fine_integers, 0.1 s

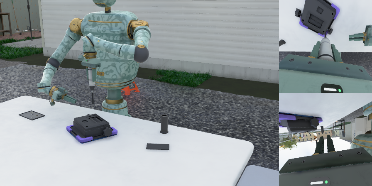R 353 -55 117, -25 90 -36, -95 -30 -9, 11. L 380 112 285, 1 -1 -100, -21 -98 0, 34. Base. Camera 1791 1244 742, -83 -48 -29, -50 87 -1
35323,-5513,11726,-17551,11993,11111,1083,38009,11204,28463,31188,-3354,163,3392,0,0,0

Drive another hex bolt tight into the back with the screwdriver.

36132,-10536,10783,-20128,11207,9794,1083,38349,11807,26620,31105,-4034,154,0,-1,-15,-1
